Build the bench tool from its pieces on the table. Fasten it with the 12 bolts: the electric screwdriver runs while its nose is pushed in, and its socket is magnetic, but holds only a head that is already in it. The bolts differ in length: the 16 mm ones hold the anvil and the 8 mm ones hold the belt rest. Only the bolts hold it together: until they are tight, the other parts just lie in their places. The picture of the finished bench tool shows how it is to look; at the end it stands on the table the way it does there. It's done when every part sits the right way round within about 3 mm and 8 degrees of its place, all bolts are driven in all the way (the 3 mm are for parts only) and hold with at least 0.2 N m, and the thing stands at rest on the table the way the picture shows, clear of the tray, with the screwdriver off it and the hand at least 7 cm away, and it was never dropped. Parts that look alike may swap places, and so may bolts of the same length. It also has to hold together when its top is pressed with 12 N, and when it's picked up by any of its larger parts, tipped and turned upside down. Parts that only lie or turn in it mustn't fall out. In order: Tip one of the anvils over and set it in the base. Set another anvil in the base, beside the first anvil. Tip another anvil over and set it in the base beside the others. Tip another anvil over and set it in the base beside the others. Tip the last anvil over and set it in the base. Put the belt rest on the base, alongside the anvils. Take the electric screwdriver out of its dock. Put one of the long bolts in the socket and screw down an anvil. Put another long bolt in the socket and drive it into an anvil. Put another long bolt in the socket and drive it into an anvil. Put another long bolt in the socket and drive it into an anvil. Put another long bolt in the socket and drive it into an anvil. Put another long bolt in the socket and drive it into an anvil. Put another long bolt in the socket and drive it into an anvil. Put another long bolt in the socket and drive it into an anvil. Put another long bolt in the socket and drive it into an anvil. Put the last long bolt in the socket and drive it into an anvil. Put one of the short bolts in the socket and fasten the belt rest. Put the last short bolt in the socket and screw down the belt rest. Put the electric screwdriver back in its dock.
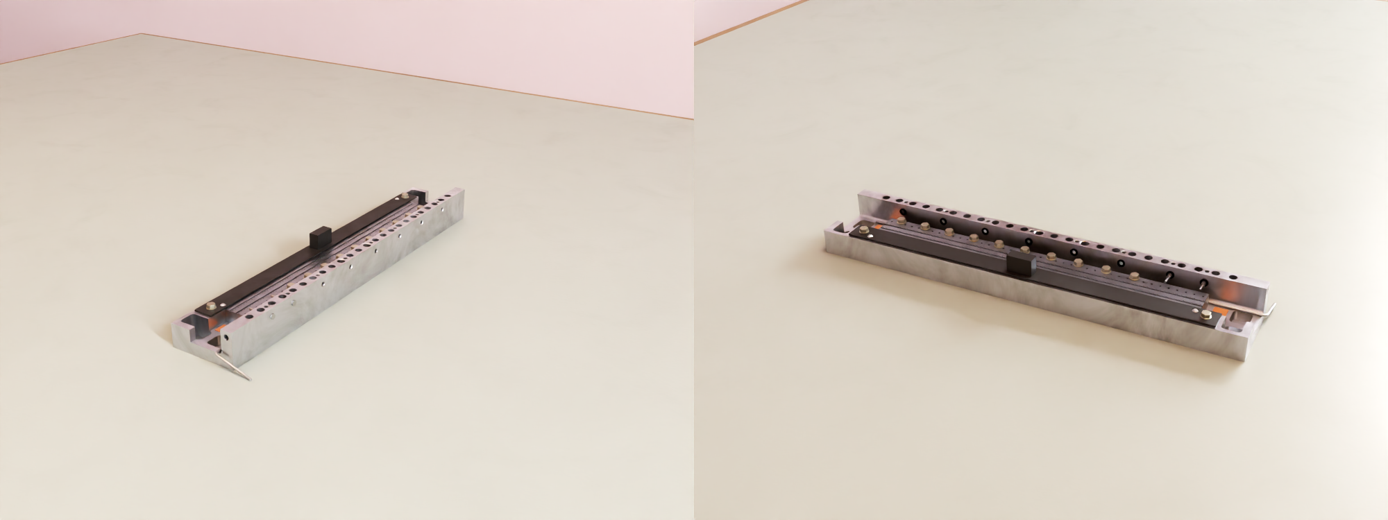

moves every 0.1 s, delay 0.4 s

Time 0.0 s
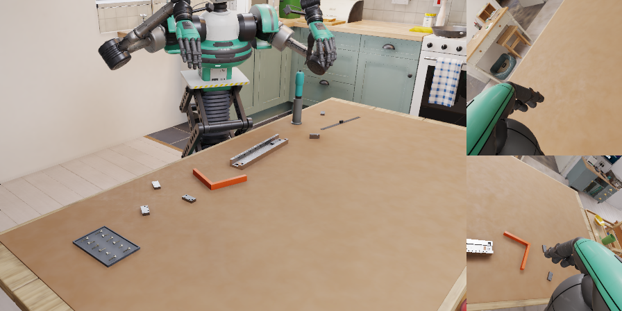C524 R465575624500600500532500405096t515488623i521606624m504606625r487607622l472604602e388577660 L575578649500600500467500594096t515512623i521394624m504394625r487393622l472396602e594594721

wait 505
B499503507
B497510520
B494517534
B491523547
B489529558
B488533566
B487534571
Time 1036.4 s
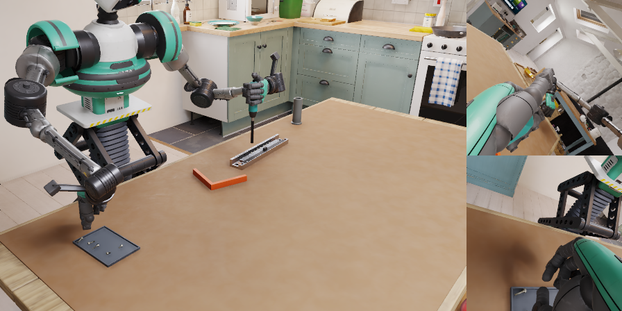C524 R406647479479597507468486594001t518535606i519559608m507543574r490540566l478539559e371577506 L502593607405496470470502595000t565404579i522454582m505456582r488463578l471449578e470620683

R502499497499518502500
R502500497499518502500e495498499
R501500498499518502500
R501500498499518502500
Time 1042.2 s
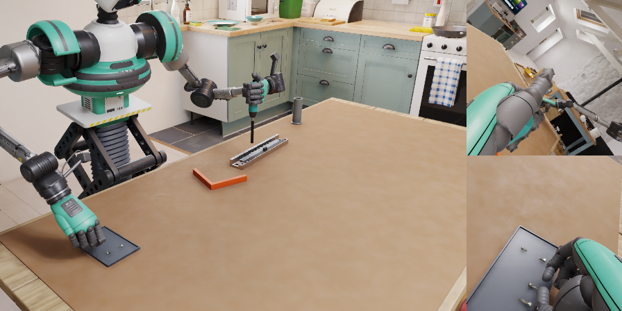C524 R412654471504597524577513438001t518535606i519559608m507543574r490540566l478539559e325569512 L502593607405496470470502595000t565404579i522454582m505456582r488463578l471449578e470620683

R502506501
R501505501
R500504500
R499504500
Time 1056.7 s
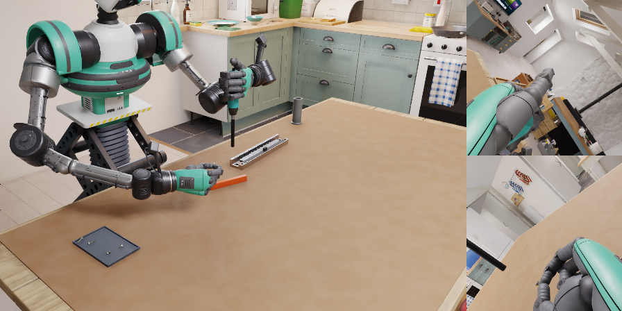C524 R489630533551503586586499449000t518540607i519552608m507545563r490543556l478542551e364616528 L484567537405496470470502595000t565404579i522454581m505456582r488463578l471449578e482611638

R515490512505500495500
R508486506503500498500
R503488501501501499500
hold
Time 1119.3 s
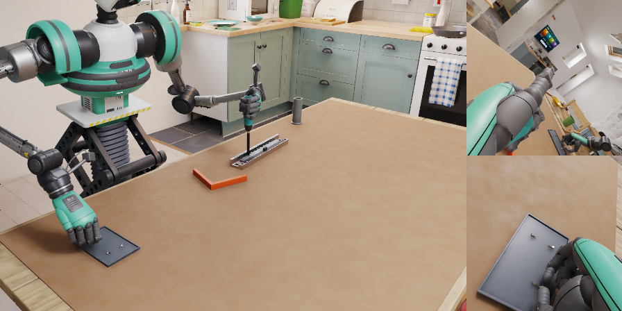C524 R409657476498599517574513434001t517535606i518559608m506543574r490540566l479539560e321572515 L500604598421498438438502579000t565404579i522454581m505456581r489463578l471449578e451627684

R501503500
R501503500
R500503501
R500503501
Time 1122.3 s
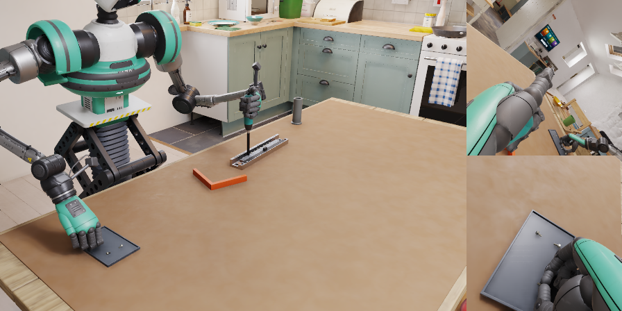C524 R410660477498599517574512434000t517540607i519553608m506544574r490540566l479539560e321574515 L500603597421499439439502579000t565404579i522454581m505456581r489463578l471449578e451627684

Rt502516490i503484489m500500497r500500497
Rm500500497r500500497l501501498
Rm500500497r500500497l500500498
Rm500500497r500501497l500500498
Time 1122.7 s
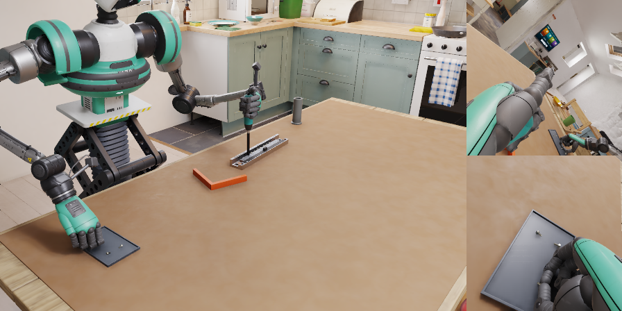C524 R409660477498599517574512434000t518540606i520552608m506544571r490540563l479539556e321574515 L500603597421499439439502579000t565404579i522454581m505456581r489463578l471449578e451627684

Rt503516489m500500497l500500498
Rm500500497r500501498l500501498
Rr500501498
Rm500501498l500501499
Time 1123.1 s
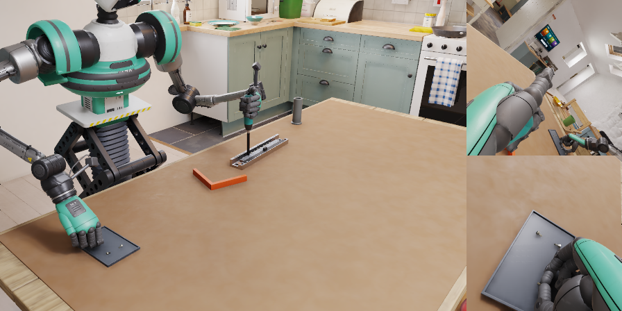C524 R410660477498599517574512434000t517540606i519552608m507544567r490540559l479540554e321574515 L500603597421499439439502579000t565404579i522454581m505456581r489463578l471449578e451627684

Rr500501499l500501499e498508503
Rr499501499
Rr499501499
R500501500500500501500r500501499
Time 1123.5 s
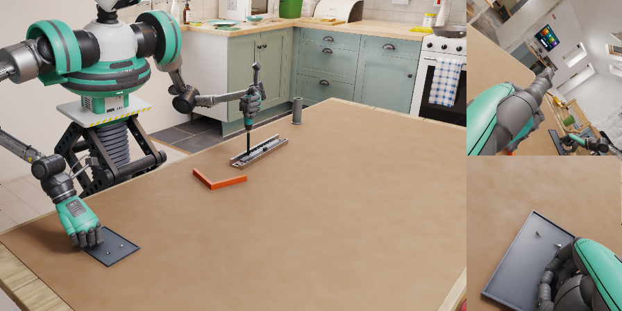C524 R410660477498599517574512434000t517540606i519552608m507544564r490541557l479541552e321574515 L500603597421499439439502579000t565404579i522454581m505456581r489463578l471449578e451627684

hold
Rr500501500
hold
hold
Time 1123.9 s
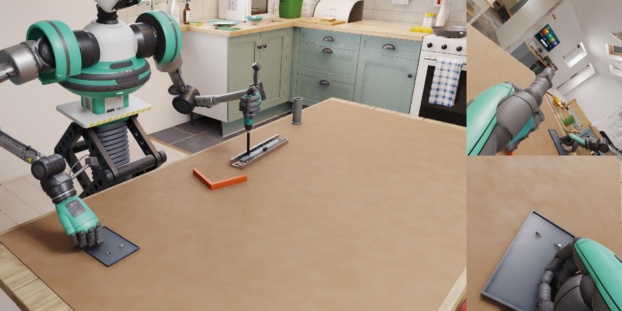C524 R410660477498599517574512434000t517540606i519552608m507545563r490542556l478542551e321576516 L500603597421499439438502579000t565404579i522454581m505456581r489463578l471449578e451627684

hold
hold
hold
hold
hold
hold
hold
hold
hold
hold
hold
Rt503516490
hold
hold
Ri504484488
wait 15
R500499500 L501491501
R500497500 L502473503
R499493500 L501467503
R499489500 L499477500
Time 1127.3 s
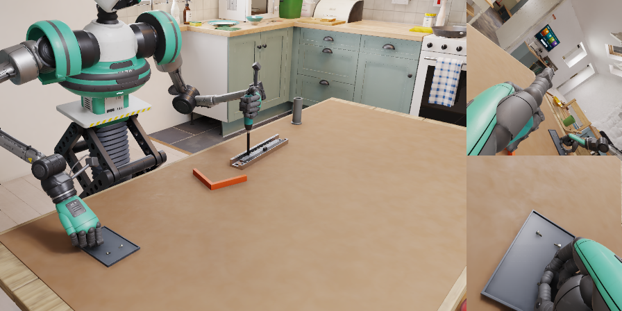C524 R410660477498599517574513434000t517540606i519552608m507545563r490543556l478542551e321576516 L500603597421499439438502579000t565404579i522454581m505456581r489463578l471449578e451627684

R499488500 L499488499
R500490500
R501493500
hold
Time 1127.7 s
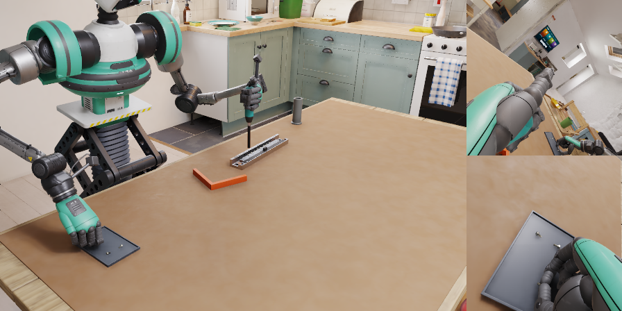C524 R409658477498599517574513434000t517540606i519552608m507545563r490543556l478542551e320574516 L501594598421498438438501579000t565404579i521454581m505456581r489463578l471449578e455626685

R500499500
L499499500500500499500
hold
hold
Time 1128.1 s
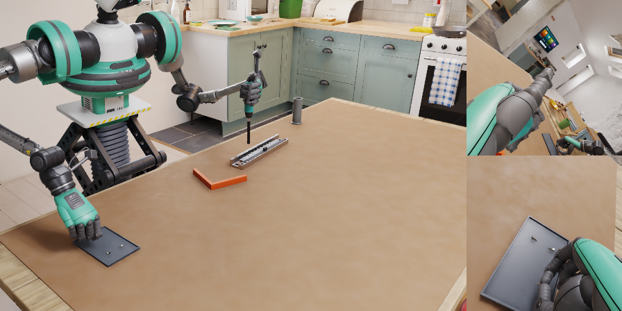C524 R410654477498599517574513434000t517540606i519552608m507545563r490543556l478542551e320573516 L501592598421498438438501579000t565404579i521454581m505456581r489463578l471449578e455626685

hold
L500499501
hold
hold
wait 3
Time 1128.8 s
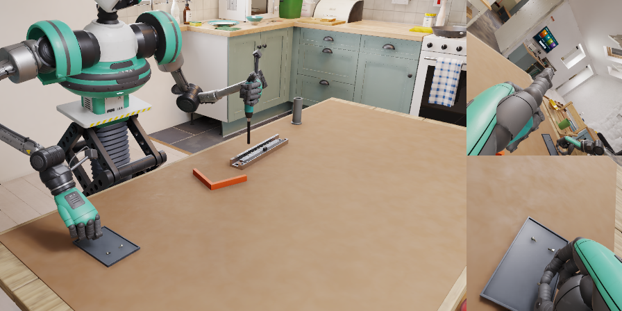C524 R410654477498599517574513434000t517540606i519552608m507545563r490543556l478542551e320573516 L501592598421498438438502579000t565404579i521454581m505457581r489463578l471449578e455626685

hold
Ri504484487
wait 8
Rt503515490
hold
R499499500
R499491500 L500491497
R500481501 L500480493500501500500
R508479506497498500500 L501468487500502500500
R518482511493495500500 L501459482500502499500
R524488514491494501500 L501453480500502499500
R524494515490493501500 L501452481501502500500
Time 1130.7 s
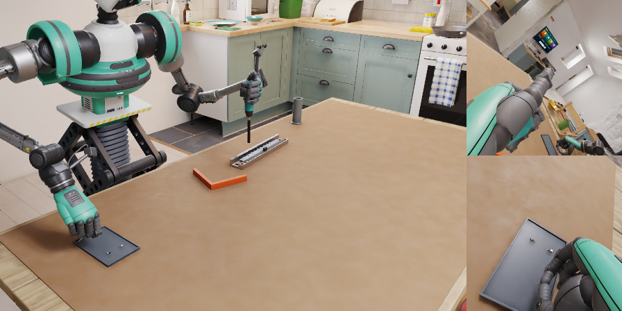C524 R410649477498599516574513434000t517540606i519552608m507545563r490543556l478542551e319571516 L501586596421497439439501579000t565404579i521454581m505457581r489463578l471449578e457625684

R524496515490493500500 L501452481501502500500
R524497515490493500500 L502452480500502500500
R524497516490493500500 L503455476500502500500
R525498517490493501500 L503459472500503500500
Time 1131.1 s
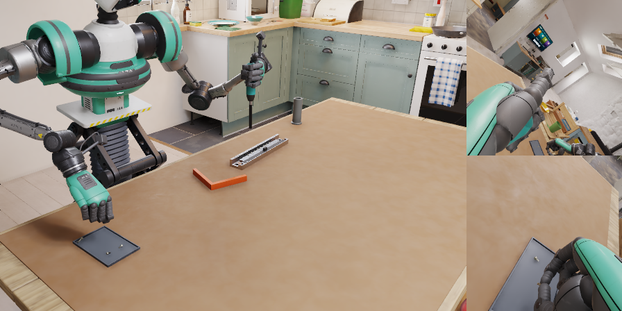C524 R420645482496600502580504440000t517540606i519552608m507545563r490543556l478542551e321574515 L501567587418498443443501582000t565404579i521454581m505457581r489463578l471449578e471620680

R525498517490494501500 L503465466500503500500
R526497516490494500500 L503471461500504500500
R525497516490493500500 L504482455500504500500
R525497516490493500500 L504493450500505500500
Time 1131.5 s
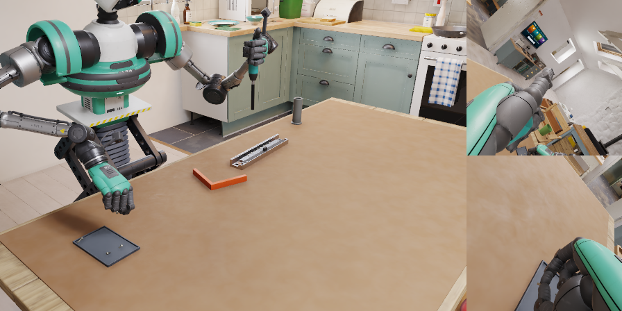C524 R431644489496599487586497448000t517540606i519552608m507545563r490543556l478542551e326582515 L502548576415497447447501585000t565404579i521454581m505457581r489463578l471449578e486610670

R525496515490493500500 L503511453500505500500
R525497515490493500500 L501527459500504500500
R524497516490493500500 L502538466500503500500
R523497516490493501500t502515491 L504542471500502500500
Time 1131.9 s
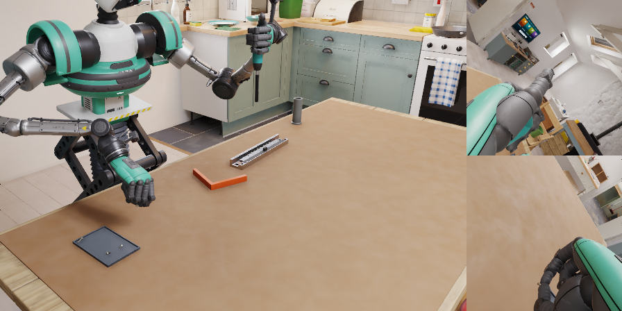C524 R442642495498596472590490458000t517540606i519552608m507545563r490543556l478542551e334591515 L504542557411497454454502589000t565404579i521454581m505457581r489463578l471449578e494601653

R523498515490493500500e521511502 L504543473500502500500
R524499515490493500500 L503540474500502500500
R524500515490493500500 L501533482
R523499514490493500500 L500526492
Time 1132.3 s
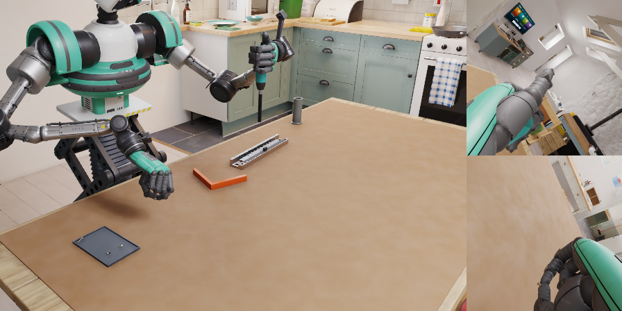C524 R452641501500591458594485470000t517540606i519552608m507545563r490543556l478542551e343599516 L505559543409496459459501591000t565404579i521454581m505457581r489463578l471449578e491603642

R523498515490493500500 L500515499500500499500
R523497515489494500500 L499505501
R523497516490494500500
R522497516490493500500 L499499500501500499500
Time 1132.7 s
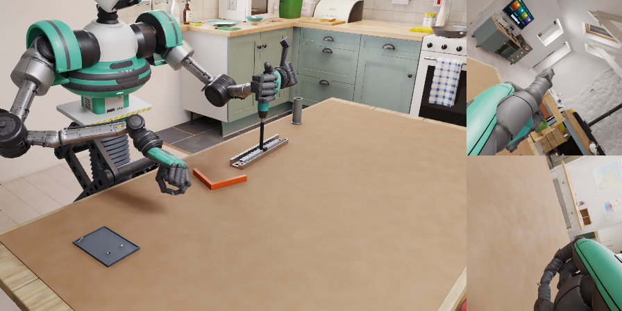C524 R462641506505584446596482481000t517540606i519552608m507545563r490543556l478542551e353603517 L506572536408495461461501592000t565404579i521454581m505457581r489463578l471449578e487605637

R522497515490493500500e521503503
R523497515490493500500
R524498515490493501500
R523498514490493501500
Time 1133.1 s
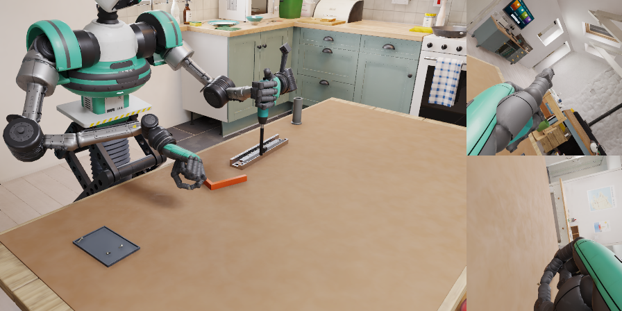C524 R472639512510575435598481493000t517540606i519552608m507545563r490543556l478542551e362607520 L506573536408496461461501592000t565404579i521454581m505457581r489463578l471449578e487605637

R522499514490493500500
R522499514490493500500
R523499514491493500500
R523499514490493500500
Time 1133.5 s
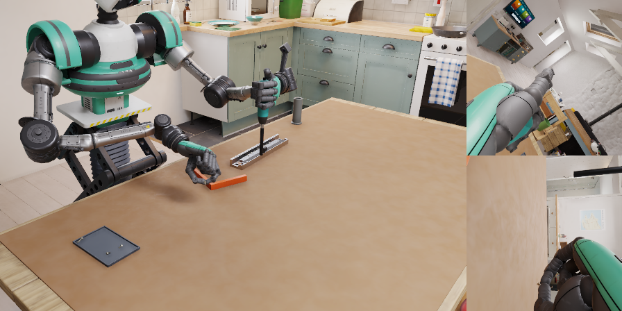C524 R484638519517563424598482507000t517540606i519552608m507545563r490543556l478542551e371609522 L506573536408496461461501592000t565404579i521454581m505457581r489463578l471449578e487605637

R523499514490493500500
R523499515490492500500e520497507
R524498514490493500500
R525498515490493500500
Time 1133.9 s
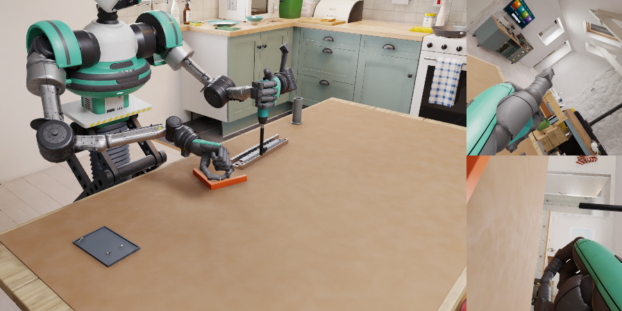C524 R493637524524553419597484518000t517540606i519552608m507545563r490543556l478542551e380610525 L506573536408496461461501592000t565404579i521454581m505457581r489463578l471449578e487605637

R524498516491493501500
R522497515491493500500
R521497515490493500500
R522496515490493500500
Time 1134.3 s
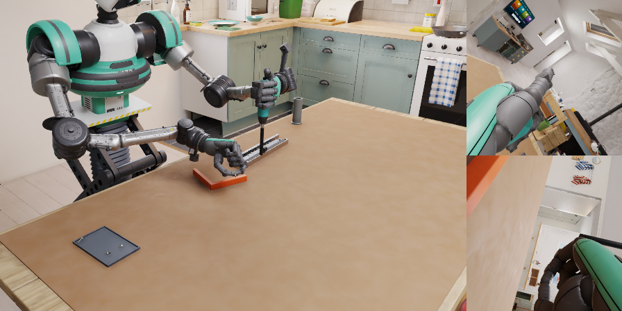C524 R504637530532540414595489530000t517540606i519552608m507545563r490543556l478542551e389609529 L506573536408496461461501592000t565404579i521454581m505457581r489463578l471449578e487605637

R522496514491493501500e518492507
R520497512491493501500
R515493509493495500500
R508488506496497500500
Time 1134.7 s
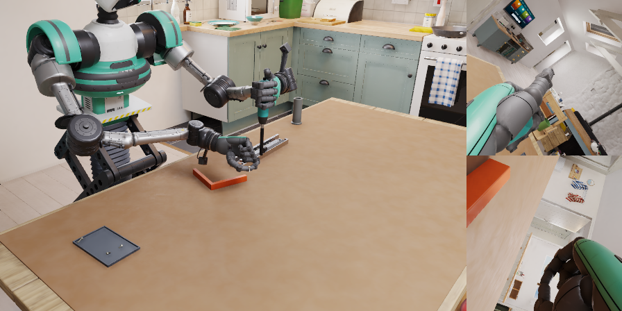C524 R514635537541528413591494541000t517540606i519552608m507545563r490543556l478542551e397608534 L506573536408496461461501592000t565404579i521454581m505457581r489463578l471449578e487605637

R502489503
hold
R499498500
hold
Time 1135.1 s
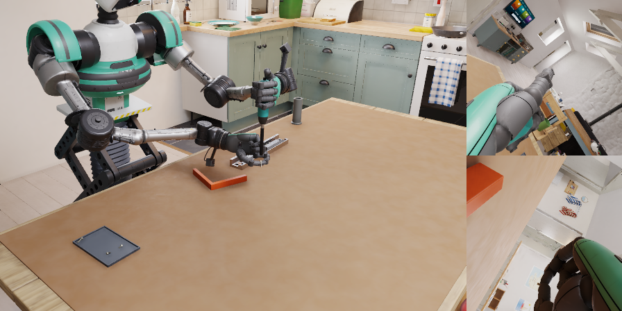C524 R521632541547519414588500547000t517540606i519552608m507545563r490543556l478542551e402605536 L506573536408496461461501592000t565404579i521454581m505457581r489463578l471449578e487605637

hold
hold
hold
hold
